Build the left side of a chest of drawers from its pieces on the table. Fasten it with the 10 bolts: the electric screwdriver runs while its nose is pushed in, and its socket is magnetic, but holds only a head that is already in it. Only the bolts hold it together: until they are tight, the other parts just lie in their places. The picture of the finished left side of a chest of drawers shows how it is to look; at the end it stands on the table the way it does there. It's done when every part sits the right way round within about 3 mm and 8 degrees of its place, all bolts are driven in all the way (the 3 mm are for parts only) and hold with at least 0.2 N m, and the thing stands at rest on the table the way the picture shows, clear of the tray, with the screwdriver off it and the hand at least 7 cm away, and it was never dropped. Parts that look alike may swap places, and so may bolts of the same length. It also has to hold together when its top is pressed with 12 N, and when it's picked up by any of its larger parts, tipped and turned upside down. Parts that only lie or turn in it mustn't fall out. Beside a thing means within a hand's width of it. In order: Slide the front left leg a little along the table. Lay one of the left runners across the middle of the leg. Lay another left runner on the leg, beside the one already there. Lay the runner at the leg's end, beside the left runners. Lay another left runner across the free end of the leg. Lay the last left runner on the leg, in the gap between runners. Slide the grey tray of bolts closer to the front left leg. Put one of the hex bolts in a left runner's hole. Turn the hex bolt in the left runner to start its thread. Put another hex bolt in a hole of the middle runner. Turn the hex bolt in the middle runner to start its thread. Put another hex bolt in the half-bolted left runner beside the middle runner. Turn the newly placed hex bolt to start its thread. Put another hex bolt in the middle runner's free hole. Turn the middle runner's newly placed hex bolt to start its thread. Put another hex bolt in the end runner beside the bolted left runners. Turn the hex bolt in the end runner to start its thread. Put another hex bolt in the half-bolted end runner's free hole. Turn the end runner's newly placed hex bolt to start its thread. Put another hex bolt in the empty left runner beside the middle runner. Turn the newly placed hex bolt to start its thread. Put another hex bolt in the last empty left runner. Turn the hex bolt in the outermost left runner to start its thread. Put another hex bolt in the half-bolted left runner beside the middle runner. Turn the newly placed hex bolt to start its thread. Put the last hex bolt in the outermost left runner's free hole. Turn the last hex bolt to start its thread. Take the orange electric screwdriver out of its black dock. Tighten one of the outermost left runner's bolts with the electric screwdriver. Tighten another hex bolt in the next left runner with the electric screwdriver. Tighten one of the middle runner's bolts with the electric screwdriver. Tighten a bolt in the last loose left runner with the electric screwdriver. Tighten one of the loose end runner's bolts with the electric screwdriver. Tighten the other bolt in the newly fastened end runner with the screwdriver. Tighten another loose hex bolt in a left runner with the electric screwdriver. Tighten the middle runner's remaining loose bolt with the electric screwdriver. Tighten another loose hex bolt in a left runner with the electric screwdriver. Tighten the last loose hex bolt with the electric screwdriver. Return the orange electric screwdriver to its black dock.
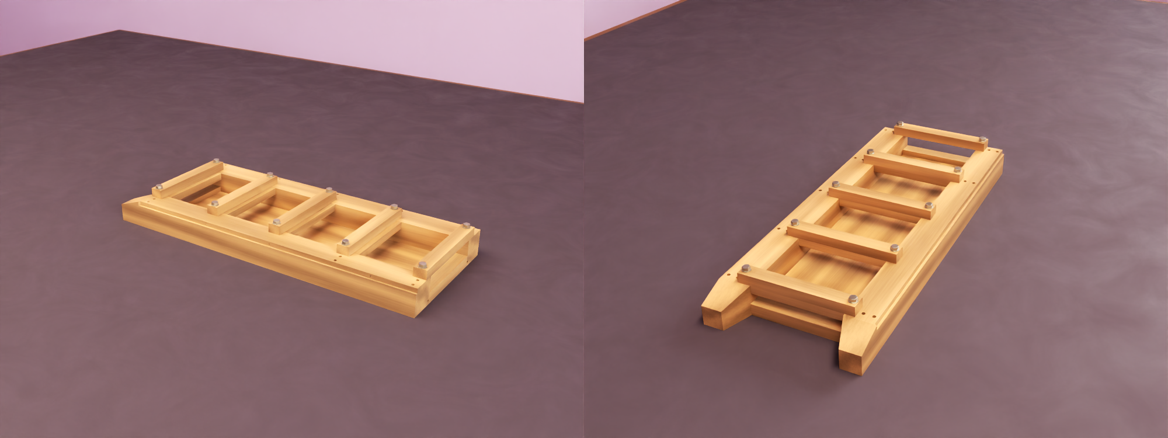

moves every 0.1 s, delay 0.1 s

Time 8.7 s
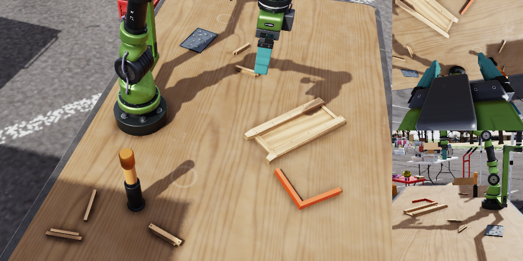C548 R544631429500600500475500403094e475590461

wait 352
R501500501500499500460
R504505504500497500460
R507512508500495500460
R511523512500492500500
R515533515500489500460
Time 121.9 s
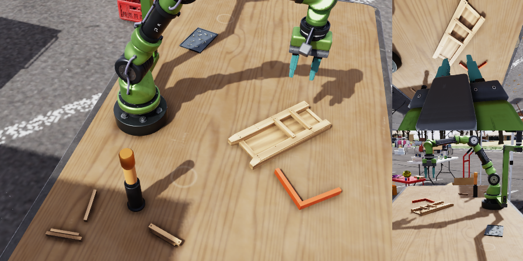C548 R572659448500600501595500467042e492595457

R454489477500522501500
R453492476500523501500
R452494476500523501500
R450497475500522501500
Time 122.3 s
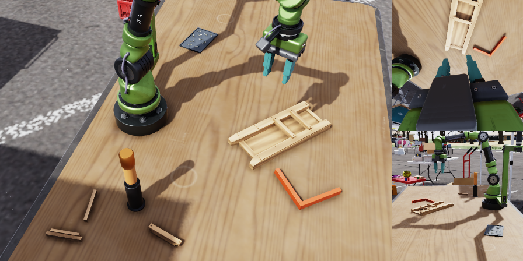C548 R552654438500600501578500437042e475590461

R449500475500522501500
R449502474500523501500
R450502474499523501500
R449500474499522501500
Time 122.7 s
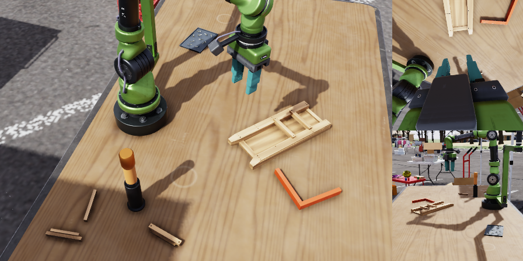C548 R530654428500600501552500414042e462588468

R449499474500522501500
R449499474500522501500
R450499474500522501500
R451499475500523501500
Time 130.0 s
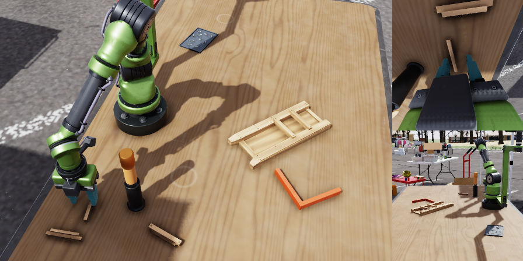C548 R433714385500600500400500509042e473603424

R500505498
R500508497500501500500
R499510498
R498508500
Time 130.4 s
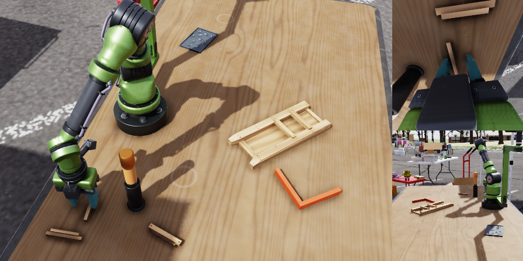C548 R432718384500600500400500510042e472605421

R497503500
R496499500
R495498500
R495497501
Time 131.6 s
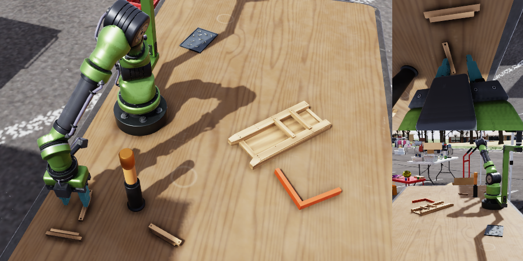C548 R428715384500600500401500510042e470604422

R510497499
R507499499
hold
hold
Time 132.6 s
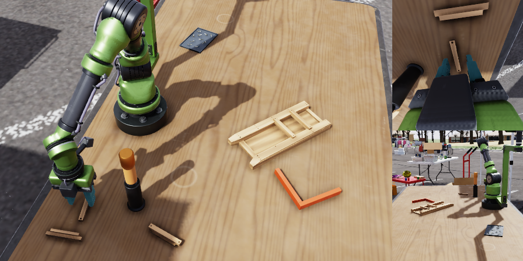C548 R431714384500600500401500510042e468601425

hold
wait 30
R499501500
R496504500
R495508500
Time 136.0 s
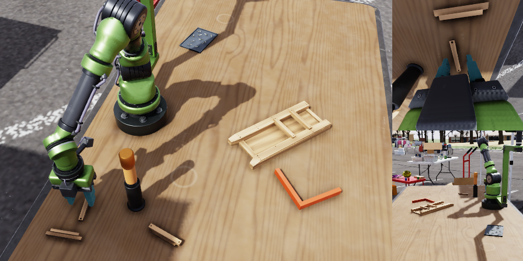C548 R431715384500600500401500510042e468602424

R497512500
R497511501
R498507501
R497503500
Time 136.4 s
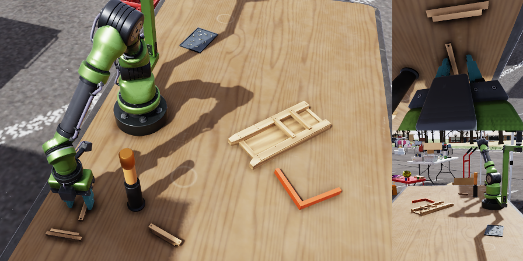C548 R429719384500600500400500510042e467604421

R496500500
R496498500
R496496500
R495496501
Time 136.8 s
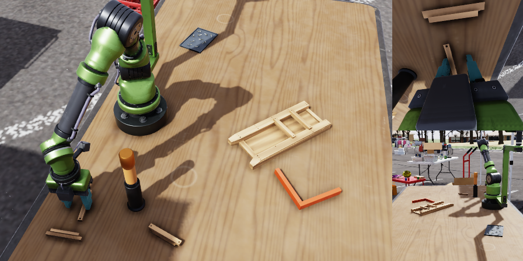C548 R428718384500600500401500510042e466604421

R495497501
R494498500
R493498500
R494497501
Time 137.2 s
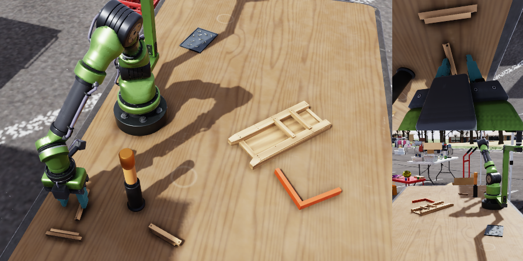C548 R425717385500600500401500510042e466604421

R496496501
R500494500
R506494499
R511495499
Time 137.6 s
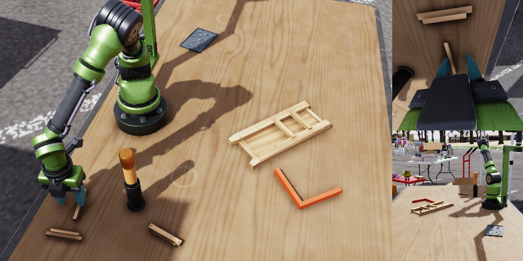C548 R425715385500600500401500510042e467603422

R511497499
R507498500
R503499500
R501500500
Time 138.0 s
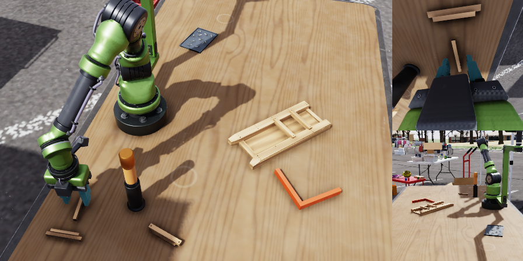C548 R428714384500600500400500510042e468602424

hold
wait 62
R498501500
R494503500
R493507501
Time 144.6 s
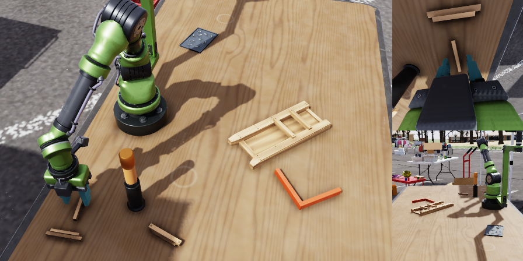C548 R427714384500600500401500510042e468603423

R494510501
R495510500
R496507500
R497502501
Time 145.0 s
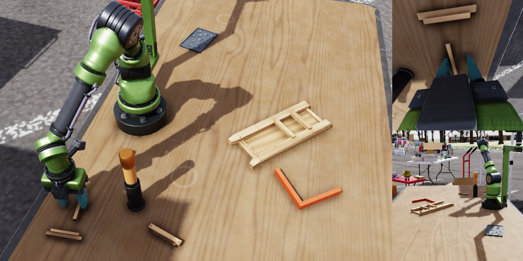C548 R425718385500600500401500510042e466605420

R496499500
R495498500
R494497501
R494497501
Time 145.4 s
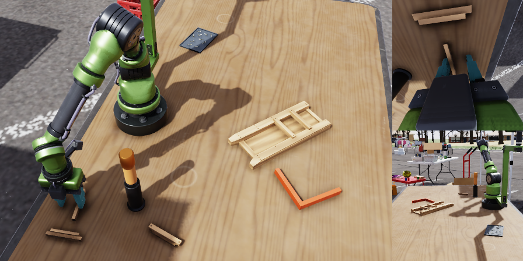C548 R423718385500600500401500510042e466605420

R493498500
R493497500
R495496501
R498495500
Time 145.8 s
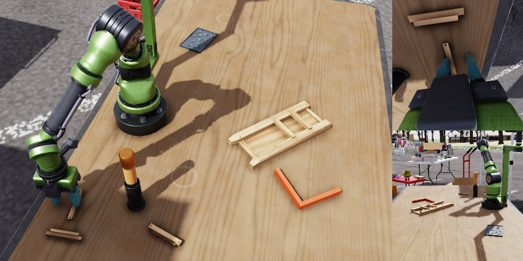C548 R420716385500600500401500510042e466605419

R504494499
R509494499
R511496500
R508498500
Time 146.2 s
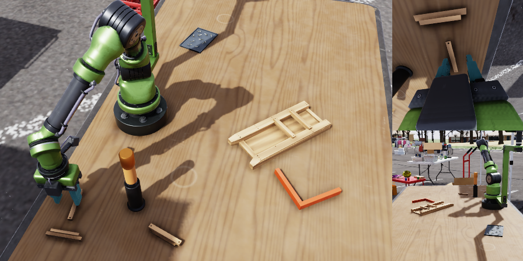C548 R423714385500600500401500510042e468604421

hold
R501500500
hold
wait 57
R501503499
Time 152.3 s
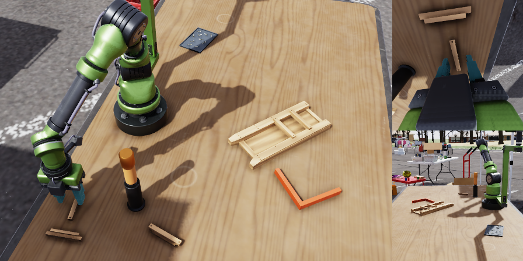C548 R424714385500600500401500510042e469604422

R502506499
R503509500
R503512500
R502511500
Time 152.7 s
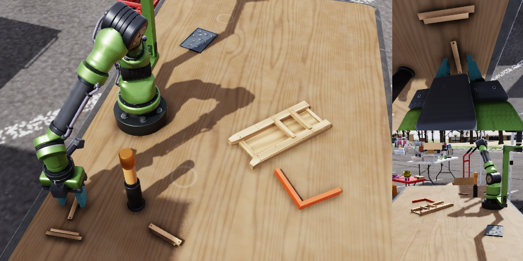C548 R425718385500600500401500510042e468605419

R500507500500500500465
R500503500
R500501500
hold
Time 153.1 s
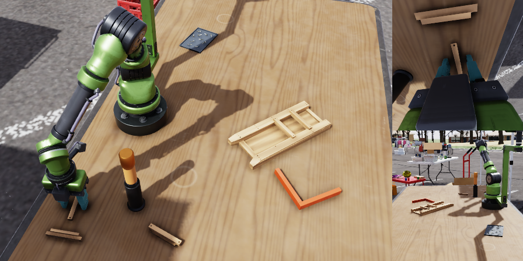C548 R425720385500600500400500510042e468606418

hold
hold
hold
hold
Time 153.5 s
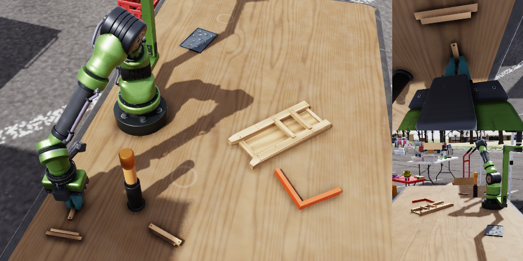C548 R425720385500600500401500510010e468606418

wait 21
R500498500
R500495500
R500489500e506497505
R501482501500499500500e512496508
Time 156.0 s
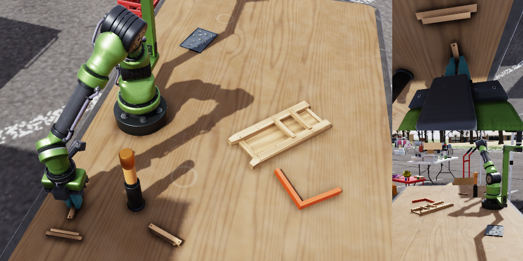C548 R425717385500600500401500510010e469605420

R501472502e514492514
R502463502500498500500
R503456501501497500500
R503452499501497500500
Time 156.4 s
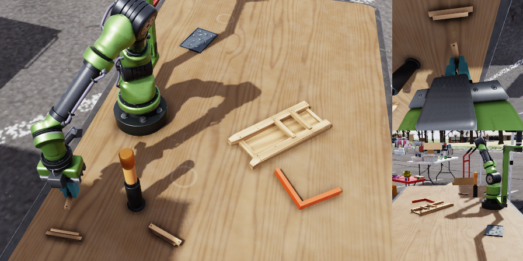C548 R426702385500600500400500507010e473600429

R505451498500497500500
R508452499500497500500
R512453501501496500500
R516453503501496500500
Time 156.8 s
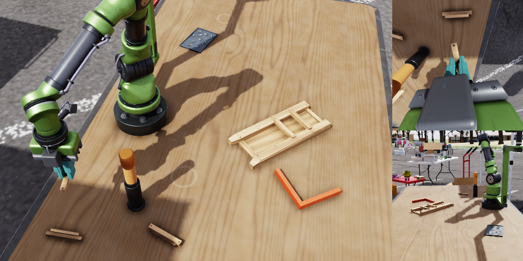C548 R430680385500600500400500502010e471593444

R522458503500497500500
R529464504500497500500
R536472505500497500500
R543479506500497500500
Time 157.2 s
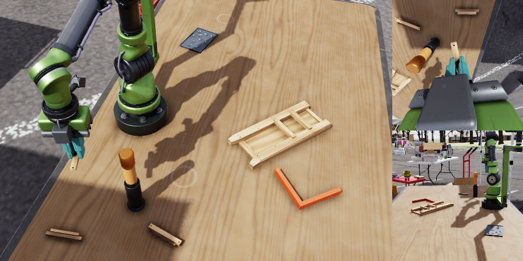C548 R442664387499600499400499497010e461589460

R547485508501496500500
R548488510501496499500
R548491511500497499500
R549494512500497499500
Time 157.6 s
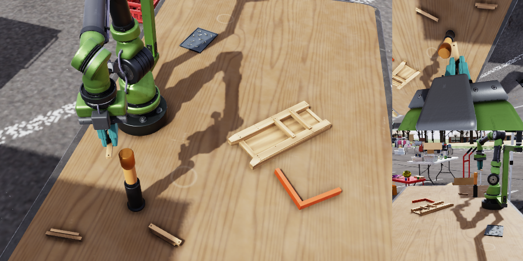C548 R463659390499600500400499492010e452589466

R550496514500496499500
R550497516500496500500
R549499517500496500500
R548501518500497499500
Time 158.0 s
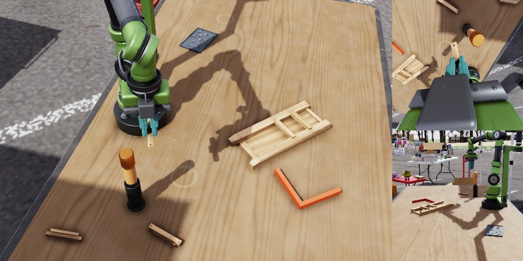C548 R484657397499600499401499486010e452589467

R548502517500497499500
R549501515501496499500
R548500515500496500500
R548499516500497500500
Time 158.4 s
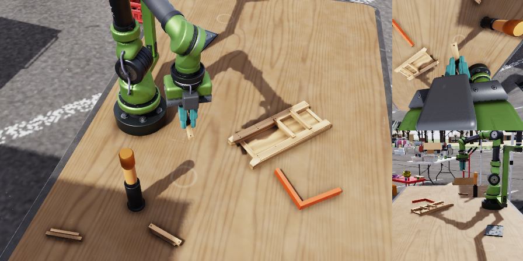C548 R506658403499600500402499481010e459588464

R547499517500497499500
R546500519500496499500
R545501522500496499500
R545501525500496499500
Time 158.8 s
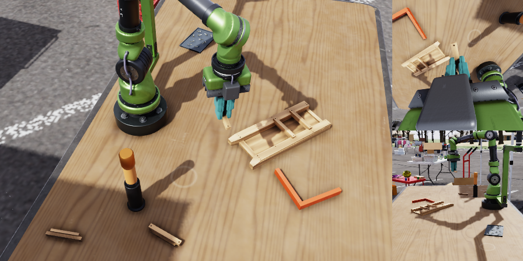C548 R526658412500600499403499476010e469589463

R543501527500496500500
R542500528500497500500
R541500528500497499500
R541501527501496499500
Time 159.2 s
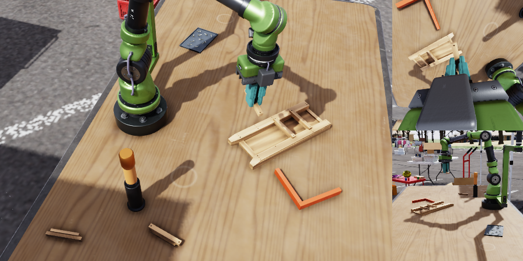C548 R545658423500600499404499471010e479590463

R542501527501496500500
R542501527500497500500
R542501528500497499500
R541502529500496499500
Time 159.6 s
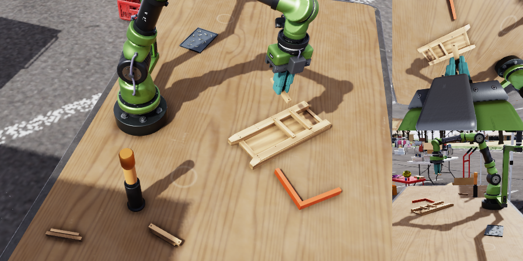C548 R564658435500600500406500466010e492595464

R540504530500496499500
R539505532500497500500
R538506532500497500500
R538509532500496499500
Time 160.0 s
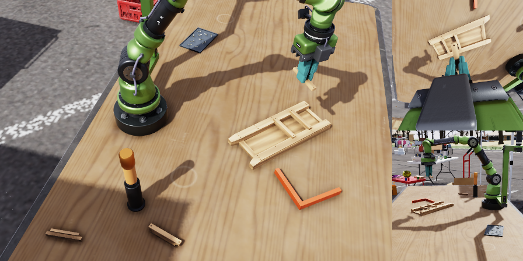C548 R581660449499600500408499461010e506602467

R536514530500496499500
R532518528500497499500
R527526524500497499500
R522533520500496500500
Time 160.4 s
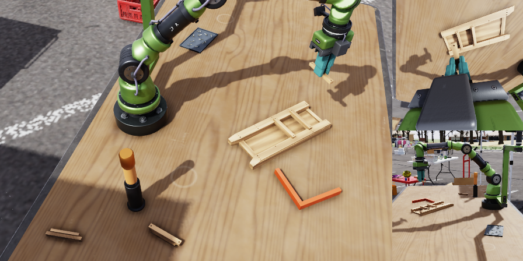C548 R595669461500600499410500456010e518613470

R517540516501496500500
R512545512500497499500
R508548509500497499500
R506548506500497499500
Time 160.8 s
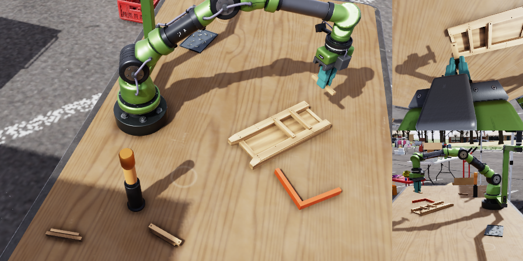C548 R601688467500600500413500451010e524620472

R504547504500497500500
R503544502500497500500
R503536501500498500500
R503527500500498500500
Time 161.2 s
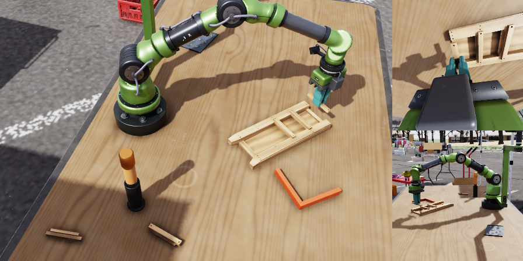C548 R603707468500600500415499448010e529627473

R502518500
R501510500
R500504500
hold
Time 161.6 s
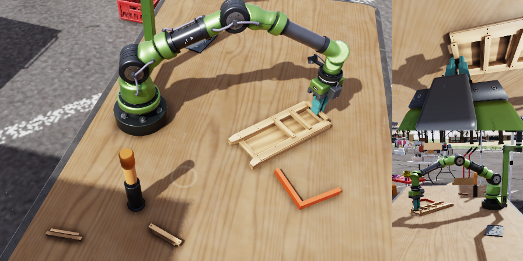C548 R603712468500600500415500447010e530630472

hold
R500500500
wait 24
R500501500
hold
R499502501
R499503501
